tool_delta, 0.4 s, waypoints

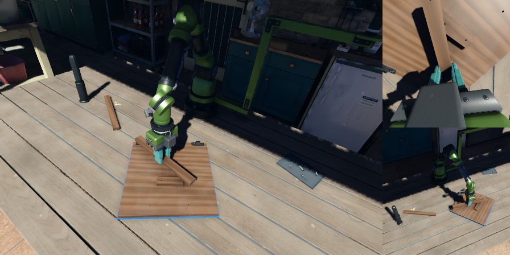R -57 536 503, 0 100 0, -67 0 -74, 25. Camera 593, 5 62 78, 100 -8 0

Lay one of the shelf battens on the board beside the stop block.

R502520500500500532475
